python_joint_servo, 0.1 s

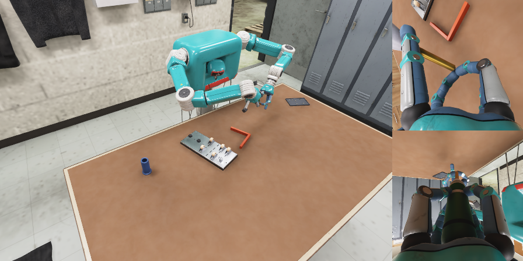R joints 67 41 -47 88 -65 74 82, 467 -45 246, -22 74 -64, -79 25 56, 28, tips 0 -21 122, 22 0 122, 0 20 123, -19 0 122. L joints 64 53 -66 114 -101 48 -106, 440 63 146, 16 -62 -76, -99 -9 -14, 0, tips 0 5 111, 83 0 119, 0 -6 111, -75 0 122. Torso joints 420. Base. Camera 1071 -954 895, -60 48 -65, 63 78 0
right.servo_j([1.162, 0.715, -0.823, 1.530, -1.142, 1.284, 1.435])
right.gripper.move(0.028)
right.move_thumb(0.000, -0.021, 0.122)
right.move_index(0.022, 0.000, 0.122)
right.move_middle(0.000, 0.020, 0.123)
right.move_ring(-0.019, 0.000, 0.122)
left.servo_j([1.122, 0.918, -1.157, 1.988, -1.754, 0.844, -1.852])
left.gripper.move(0.000)
left.move_thumb(0.000, 0.005, 0.111)
left.move_index(0.083, 0.000, 0.119)
left.move_middle(0.000, -0.006, 0.111)
left.move_ring(-0.075, 0.000, 0.122)
torso.move(0.420)
base.move(0.000, 0.000, 0.000)

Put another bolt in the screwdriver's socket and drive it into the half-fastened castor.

right.servo_j([1.163, 0.716, -0.822, 1.530, -1.141, 1.285, 1.436])
right.gripper.move(0.013)
right.move_thumb(0.000, 0.009, 0.101)
right.move_index(-0.021, -0.005, 0.085)
right.move_middle(0.001, -0.022, 0.089)
right.move_ring(0.022, -0.005, 0.087)
left.servo_j([1.125, 0.913, -1.155, 1.990, -1.760, 0.850, -1.819])
left.move_thumb(0.000, -0.001, 0.106)
left.move_index(0.085, 0.000, 0.118)
left.move_middle(0.000, 0.004, 0.102)
